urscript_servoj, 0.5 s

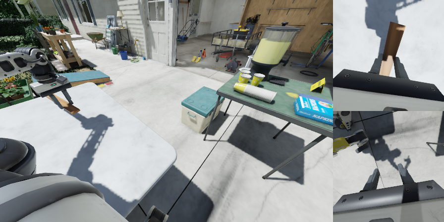R joints 87 78 -80 125 -86 96 -28, 340 -311 127, 0 0 -100, 97 -24 0, 52. L joints 59 100 -64 71 -84 88 -120, 272 668 112, 0 0 -100, -100 5 0, 32. Torso joints 312. Base. Head 28 40. Camera 115 40 434, 68 36 -64, 47 -88 0
servoj([1.5137, 1.3563, -1.3928, 2.1866, -1.5050, 1.6765, -0.4957]) # right
rq_move(134) # right
servoj([1.0362, 1.7374, -1.1094, 1.2423, -1.4703, 1.5399, -2.0991]) # left
rq_move(180) # left
set_torso([0.312])
set_base([0.000, 0.000, 0.0000])
set_head([0.4887, 0.6998])

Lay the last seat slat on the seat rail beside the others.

servoj([1.5082, 1.4282, -1.3869, 2.2197, -1.4988, 1.6733, -0.4947]) # right
servoj([1.0405, 1.6751, -1.0618, 1.2424, -1.5150, 1.5674, -2.0807]) # left
rq_move(203) # left
set_base([-0.039, 0.001, -0.0611])
set_head([0.4865, 0.6998])
